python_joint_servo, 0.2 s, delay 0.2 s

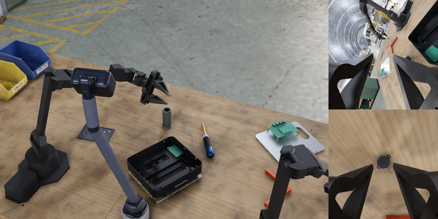R joints -52 1 126 0 53 -117, 247 -709 41, 0 1 -100, -90 43 0, 37. L joints 30 21 88 85 71 4, 402 54 255, -22 -96 -19, -30 25 -92, 37. Camera -810 -521 1282, 70 34 -63, 42 -91 -2
right.servo_j([-0.909, 0.019, 2.202, 0.006, 0.923, -2.035])
right.gripper.move(0.037)
left.servo_j([0.520, 0.359, 1.535, 1.480, 1.237, 0.076])
left.gripper.move(0.037)

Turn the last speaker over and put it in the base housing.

right.servo_j([-0.916, 0.053, 2.233, 0.007, 0.856, -2.042])
